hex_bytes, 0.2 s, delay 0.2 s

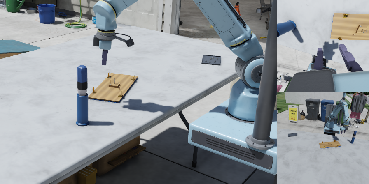R -107 498 1544, -5 100 1, -1 -1 100, 40. Base. Camera 680, 1 37 93, 100 -4 0

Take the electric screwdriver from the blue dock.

8A962A6FF7E07496F34E4800800800
